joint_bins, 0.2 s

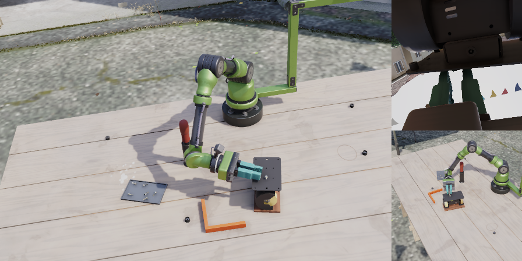R joints 31 49 0 97 46 106 0, 472 -37 126, 41 90 -13, -91 41 0, 16. Camera 1516 -245 1210, -77 2 -64, 11 99 -11

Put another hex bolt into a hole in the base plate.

128 115 126 129 123 131 136 44
